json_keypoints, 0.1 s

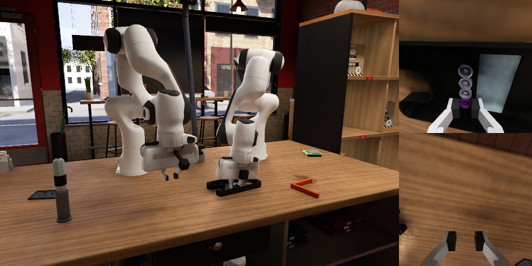R 570 -310 140, -1 -1 -100, 18 -98 1, 26. L 462 1 17, 2 -17 -98, -13 98 -17, 15. Camera 1410 -541 451, -91 36 -18, 37 93 0
{"right": {"points": [571.2, -309.1, 260.3, 566.3, -287.0, 140.2, 574.6, -332.6, 140.4]}, "left": {"points": [459.4, 21.5, 135.5, 459.3, 17.9, 14.2, 463.9, -16.6, 20.4]}}

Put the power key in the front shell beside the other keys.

{"right": {"points": [571.1, -309.2, 260.3, 566.2, -287.2, 140.2, 574.5, -332.8, 140.4]}, "left": {"points": [459.5, 20.0, 135.0, 459.6, 16.8, 14.1, 463.5, -12.3, 18.6]}}
